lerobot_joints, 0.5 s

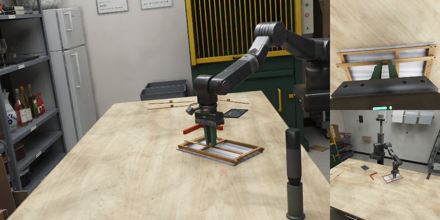R joints -48 80 26 0 74 2, 610 516 811, 0 1 -100, 72 -70 -1, 17. Torso joints 479. Base. Camera 592 1990 1312, 12 -96 -24, -99 -10 -11
{"j1.pos": -48.0, "j2.pos": 80.0, "j3.pos": 25.8, "j4.pos": 0.4, "j5.pos": 73.5, "j6.pos": 2.0, "grip.pos": 16, "t1.pos": 478.6, "forward.pos": 0.0, "left.pos": 0.0, "turn_left.pos": 0.0}

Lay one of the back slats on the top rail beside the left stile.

{"j1.pos": -48.0, "j2.pos": 81.0, "j3.pos": 24.6, "j4.pos": -0.3, "j5.pos": 73.9, "j6.pos": 2.3, "grip.pos": 14, "t1.pos": 478.5, "forward.pos": 0.0, "left.pos": -0.2, "turn_left.pos": 0.0}
